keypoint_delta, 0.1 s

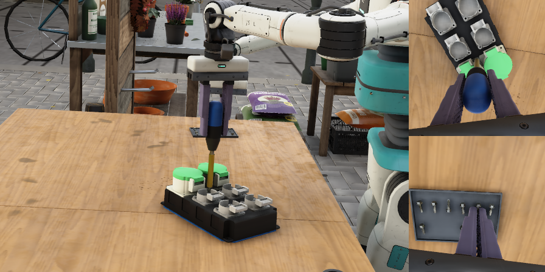R 98 588 2160, 0 100 -3, 100 0 5, 3. L 45 409 1487, 0 100 1, -95 0 -31, 36. Base. Camera 1363, 2 27 96, 100 -6 0

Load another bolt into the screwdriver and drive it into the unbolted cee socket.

R500501500505500500496500500 L500505499536500512467500490 B500500500
